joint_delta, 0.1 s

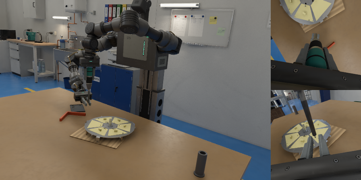R joints 50 42 -97 99 9 9 -128, 497 -63 882, 34 91 -24, 94 -35 0, 16. L joints 110 -9 -109 83 -71 22 67, 500 -50 1052, 0 0 -100, 90 -43 0, 36. Torso joints 791. Base. Camera 1362 953 1353, -77 -58 -26, -61 79 7

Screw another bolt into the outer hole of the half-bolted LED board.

R500500499500499503499501 L501500501501499500502464
